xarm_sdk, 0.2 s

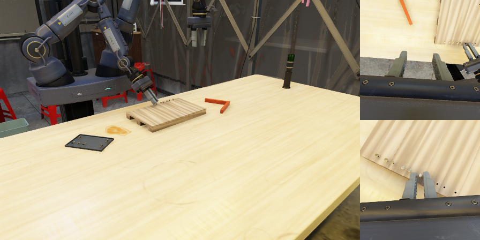R 348 218 49, 54 33 -77, 53 -85 0, 12. L 399 451 302, 0 0 -100, 1 -100 0, 48. Base. Camera 1380 -455 477, -72 57 -40, 63 78 0
right.set_servo_cartesian([347.6, 218.2, 48.6, -180.0, -39.3, 31.8])
right.set_gripper_position(92)
left.set_servo_cartesian([399.1, 451.2, 301.6, 179.9, 0.0, 0.4])
left.set_gripper_position(368)
base.move(0.0, 0.0, 0.0)

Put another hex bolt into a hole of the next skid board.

right.set_servo_cartesian([351.5, 207.6, 60.7, -176.1, -37.8, 27.1])
left.set_servo_cartesian([399.1, 451.1, 301.6, 180.0, 0.0, 0.4])
